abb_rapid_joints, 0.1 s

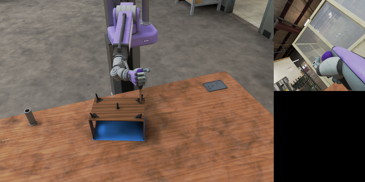R joints 21 75 54 120 -62 -39, 694 -42 368, 35 93 13, 87 -37 32, 0, tips 36 65 102, 19 32 74, 5 29 74, -8 26 69, -20 27 69. Torso joints 695. Base. Camera 1567 -364 1031, -74 20 -64, 29 96 -3
MoveAbsJ [21.2,74.6,54.1,119.5,-61.9,-39.1], vmax, fine, tool0;
g_MoveTo 0.0;
Set_thumb [35.8,65.2,101.9];
Set_index [19.2,31.6,73.6];
Set_middle [5.4,29.2,74.1];
Set_ring [-8.4,25.7,69.2];
Set_little [-20.4,27.2,68.7];
Set_torso [695.0];
Set_base [0.0,0.0,0.0];

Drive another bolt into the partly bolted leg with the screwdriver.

MoveAbsJ [21.2,74.5,54.1,119.2,-61.9,-39.2], vmax, fine, tool0;
Set_thumb [33.4,69.1,99.8];
Set_index [20.4,30.8,66.0];
Set_middle [5.5,29.5,72.8];
Set_ring [-8.4,28.7,53.2];
Set_little [-17.7,27.3,54.2];
